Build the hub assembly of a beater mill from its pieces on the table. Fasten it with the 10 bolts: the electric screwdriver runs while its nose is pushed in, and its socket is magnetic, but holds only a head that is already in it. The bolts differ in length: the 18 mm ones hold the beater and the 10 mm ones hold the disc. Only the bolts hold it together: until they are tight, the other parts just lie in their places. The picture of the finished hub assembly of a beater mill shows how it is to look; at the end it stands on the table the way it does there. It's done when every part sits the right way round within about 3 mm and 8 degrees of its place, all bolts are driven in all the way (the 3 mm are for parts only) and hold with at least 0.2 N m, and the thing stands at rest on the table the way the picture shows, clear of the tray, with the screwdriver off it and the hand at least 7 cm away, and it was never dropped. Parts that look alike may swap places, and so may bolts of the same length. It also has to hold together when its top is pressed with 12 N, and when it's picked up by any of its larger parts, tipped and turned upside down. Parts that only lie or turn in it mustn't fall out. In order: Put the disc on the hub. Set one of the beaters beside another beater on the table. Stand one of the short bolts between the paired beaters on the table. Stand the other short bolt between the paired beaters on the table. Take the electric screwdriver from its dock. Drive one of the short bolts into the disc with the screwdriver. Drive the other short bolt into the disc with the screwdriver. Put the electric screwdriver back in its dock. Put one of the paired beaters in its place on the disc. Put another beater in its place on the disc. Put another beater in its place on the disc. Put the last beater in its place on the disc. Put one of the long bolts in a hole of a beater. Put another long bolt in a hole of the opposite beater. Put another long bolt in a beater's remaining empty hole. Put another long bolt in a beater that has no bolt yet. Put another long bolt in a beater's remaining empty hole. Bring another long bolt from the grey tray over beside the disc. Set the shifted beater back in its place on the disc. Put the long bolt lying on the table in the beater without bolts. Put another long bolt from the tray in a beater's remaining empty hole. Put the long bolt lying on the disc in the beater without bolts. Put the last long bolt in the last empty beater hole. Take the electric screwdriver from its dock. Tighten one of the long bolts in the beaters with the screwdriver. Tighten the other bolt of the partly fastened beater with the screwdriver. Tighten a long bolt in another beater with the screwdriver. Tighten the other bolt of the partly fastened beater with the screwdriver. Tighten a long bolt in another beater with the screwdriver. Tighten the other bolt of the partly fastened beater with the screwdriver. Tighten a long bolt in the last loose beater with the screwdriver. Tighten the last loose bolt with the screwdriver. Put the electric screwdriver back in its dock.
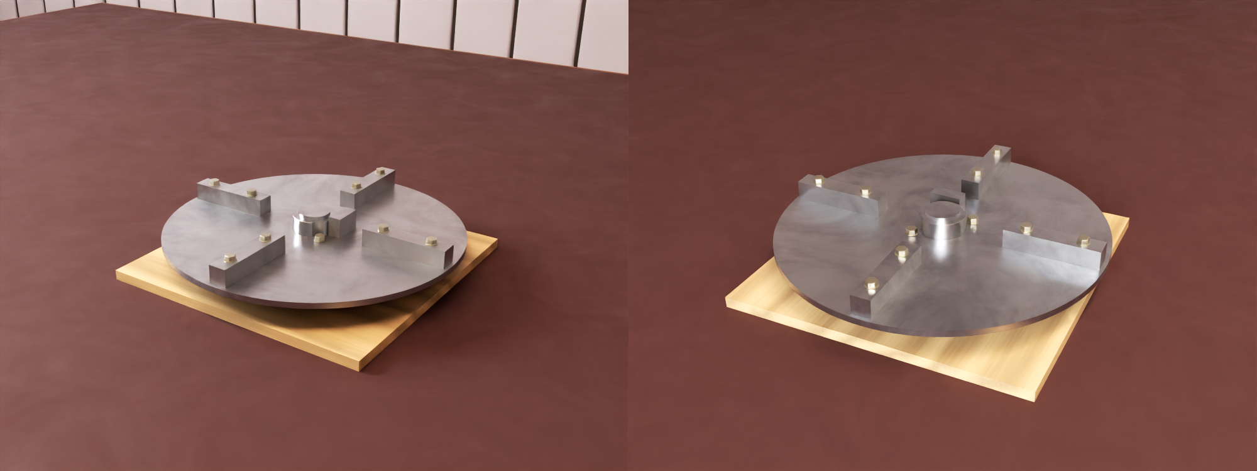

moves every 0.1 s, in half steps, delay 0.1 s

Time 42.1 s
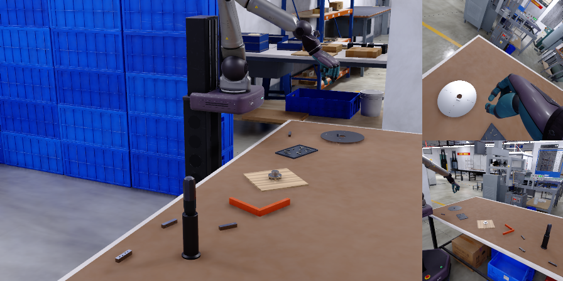C517 R615615802503599515588504453000t516538623i519549619m506544569r490540561l479539556e513521830

R532586546507498510500t499488502i496517506m500500505
R531590547503498512500t500499501i499503501r500500504l500500503
R532594548500496514500t500505499i500497499e595518473
R535598549495494515500t500502500i500498500
R535598546492492513500
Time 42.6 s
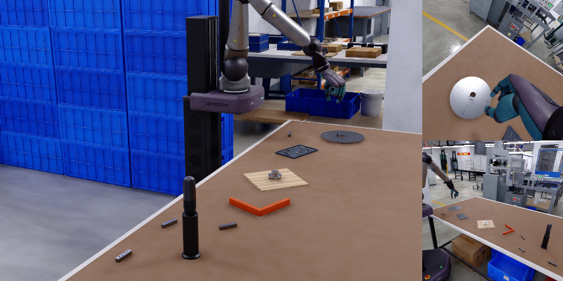C517 R623635812494598519588515455009t515530624i516566625m506543574r490540566l479539559e530523822

R533594543488490510500
R526584536487490509500
R518572531487492506500
R514558525489494505500
R509546518491494501500e559516538
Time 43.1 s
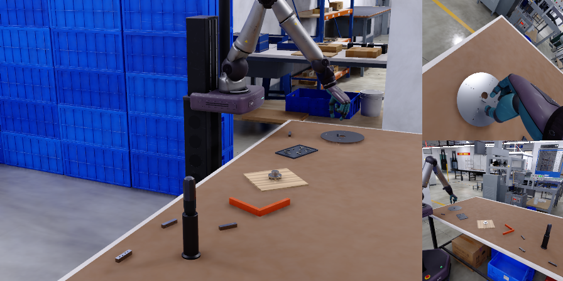C517 R629655820485598511590518459011t515529624i515566625m506543574r490540566l479539559e554529825

R505536511
R502530506497498499500
R501524504
R499516503
R498508501
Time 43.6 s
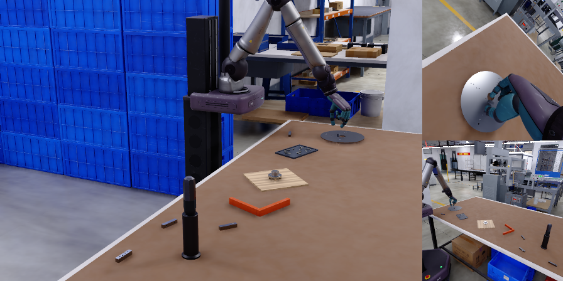C517 R630662823484598507590517461011t515529624i515566625m506543574r490540566l479539559e565532832

hold
R497500499
hold
hold
hold
hold
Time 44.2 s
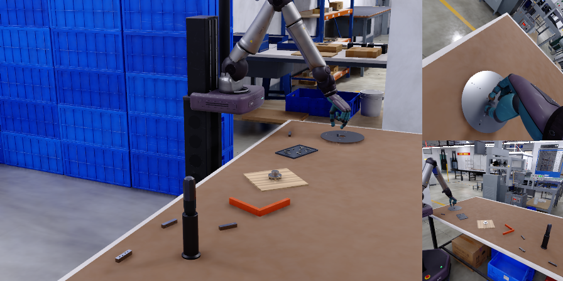C517 R630663823484598507590517461011t515529624i515566625m506543574r490540566l479539559e566532833

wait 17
R498502497
R499508491
R501514483
R501522476500502500500
R499526477
R499528484
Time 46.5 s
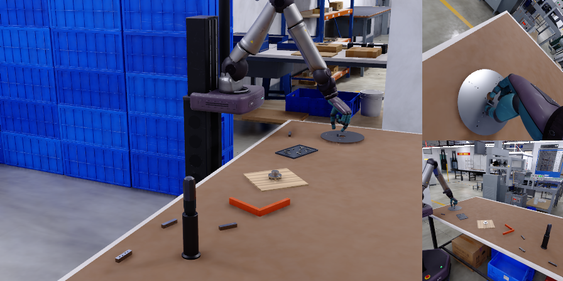C517 R630666819484598507590518460011t515529624i515566625m506543574r490540566l479539559e568534833

R499522491
R498518497
R499512498
R499508498
R499504498
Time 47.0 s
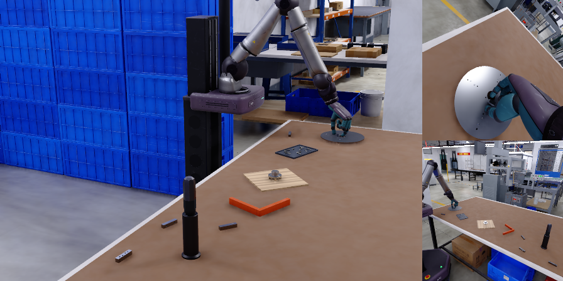C517 R631671818484598507590518460011t515529624i515566625m506543574r490540566l479539559e574537837

hold
hold
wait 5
R497500499
hold
hold
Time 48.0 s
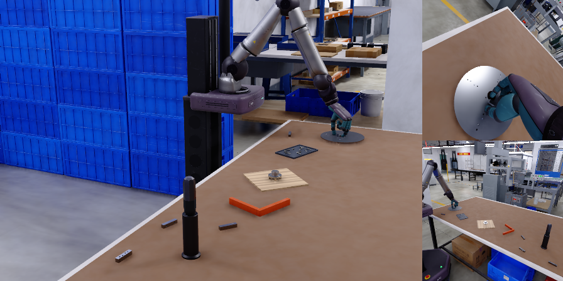C517 R631671818484598507590517460011t515529624i515566625m506543574r490540566l479539559e575537838

hold
R497500499
hold
hold
hold
Rt500499500
R499500498
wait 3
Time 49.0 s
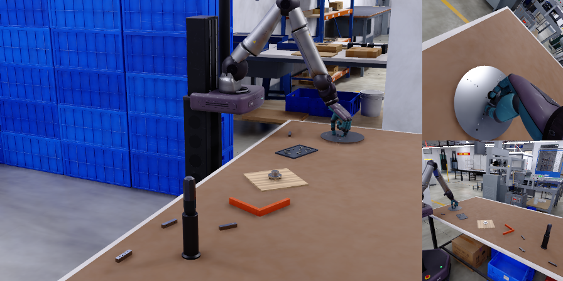C517 R631672818484598507590518460011t515528624i515566625m506543574r490540566l479539559e575538837

Rt500502499i500497499
Rt501516496i502485496m500500498r500501498l500500499
Rt503530489i505471488m500500497r500500497l500500497
Rt505539480i507465480m500500497l501500497
Rt504530485i506474485m500500497r500500497
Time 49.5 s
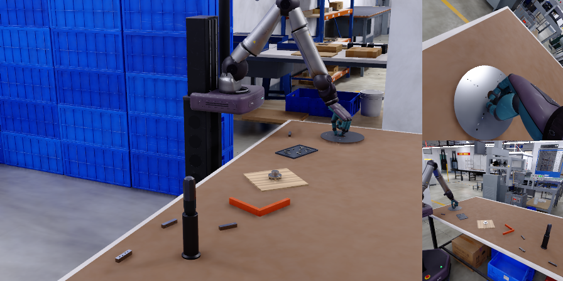C517 R631672818484598507590518460000t516537622i517555622m506543572r491540564l479539557e575538837

Rt503523490i504480490m500500497r500500497l501501498
Rt502521491i503482492m500500497l500500498
Rt503528486i505475487m500500497r500500497l500500498
Rt504531484i505473484m500500497l500500498
Rt504533482i504471482m500500497r499500497l500501498
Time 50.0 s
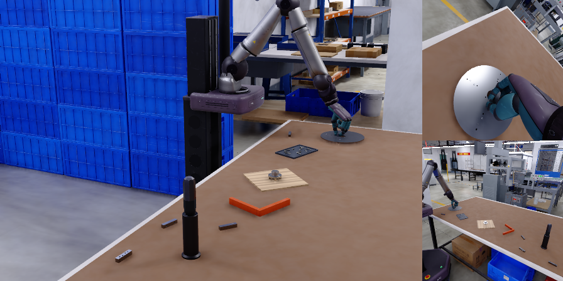C517 R631672818484598507590517460000t516538622i518554623m507544567r491540560l479539554e575538838

Rt504536480i506468481m500500497r499501498l500501498
Rt505536480l500501498
Rm500501498r500501499
R497500499t505537479i507469480r500501499l500501499
Rm500501499
Rr500501499
Rr500502499
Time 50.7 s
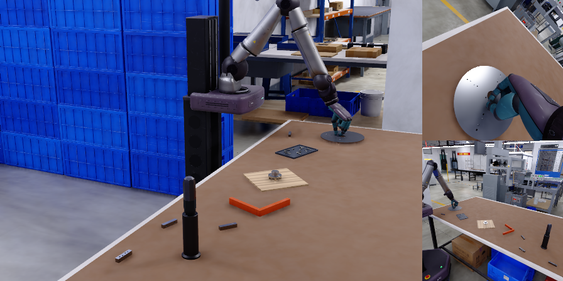C517 R631671818484598507590517460000t516538623i517553623m507545563r490542556l478542551e575538838

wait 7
R498498501501500502500
R498498501502500503500
R499496498503500505500
R501494497502500506500
R501488497503500508500i507468479e471506419
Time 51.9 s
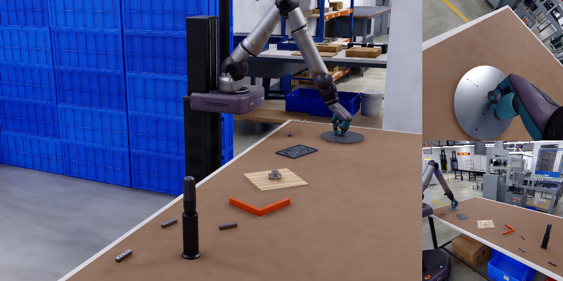C517 R631671818482598508590519460000t515538623i517554623m507545563r490543556l478542551e573538832

R503484498505500511500
R505478497507500514500
R507472496510500519500
R509470496511498524500
R513470494513498527500
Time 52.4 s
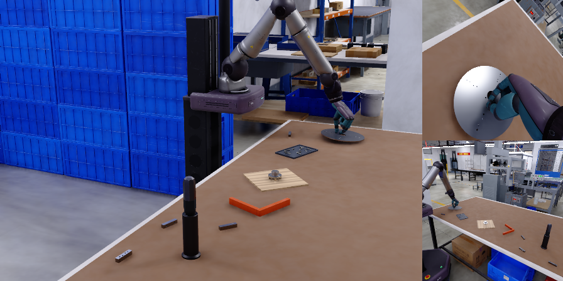C517 R631669817473596511587529460000t515538623i517553623m507545563r490543556l478542551e567540815

R514472493514500529500
R514472493515500531500
R514474493515500531500
R516474495515500531500
R517476493514500529500
